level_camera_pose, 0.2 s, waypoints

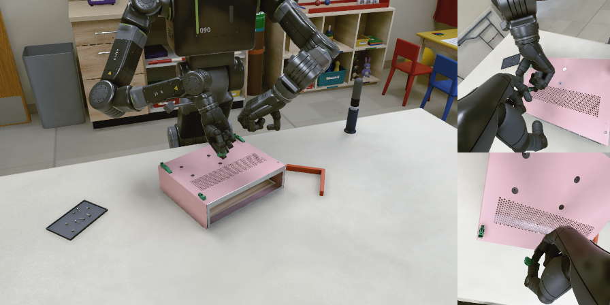R -7 605 975, 45 41 -80, 6 87 48, 0, tips 18 37 106, 19 54 107, 7 44 64, -10 42 57, -22 41 52. L 87 534 991, 5 99 15, 99 -4 -11, 21, tips 17 -22 106, 17 -72 107, 6 -44 74, -10 -41 66, -22 -39 59. Base. Camera 792, 0 52 85, 100 0 0
R498651494545541420506587548000t500500500i500500500m500500500r500500500l500500500 L522634498505599515599496489021t500500500i500500500m500500500r500500500l500500500 B500500500

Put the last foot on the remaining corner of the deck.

R507648489546530416503594535001t500503499i501496498l501500500 L515634494504599516600495505021
